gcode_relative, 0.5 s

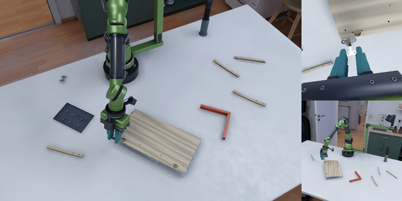R 369 -176 81, 15 -21 -96, 82 57 0, 22. Camera 854 -260 967, -53 26 -81, 45 90 0

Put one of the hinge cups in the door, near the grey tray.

G91 G1 X15.8 Y9.5 Z-19.7 A0.0 B0.0 C0.0 S0.0
